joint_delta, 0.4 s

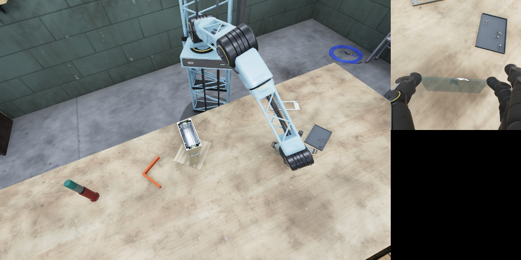R joints -26 66 19 69 14 69 -45, 572 543 69, -58 18 -80, 26 96 3, 129, tips 0 -80 176, 30 100 174, 0 73 178, -30 100 174. Torso joints 526. Base. Camera 1110 251 970, -53 -20 -82, -21 97 -10

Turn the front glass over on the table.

R562568545462603552523485t500505501i500500500m500492501r500501500 T502 B500500500
